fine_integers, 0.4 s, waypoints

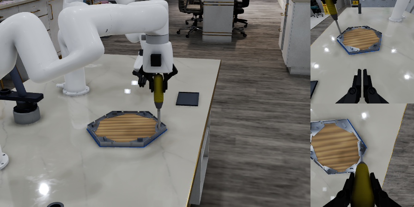R 549 -17 192, 1 -1 -100, 99 10 1, 34. L 409 276 94, 0 -85 -52, -100 0 0, 4. Camera 814 -1153 620, -22 89 -39, 97 23 -2
54907,-1655,19202,20958,23217,25,3403,40857,27608,9391,16005,-16011,9012,400

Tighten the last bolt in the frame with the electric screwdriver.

55013,-1698,19313,19566,24387,8,34,40860,27603,9399,16004,-16011,9013,700
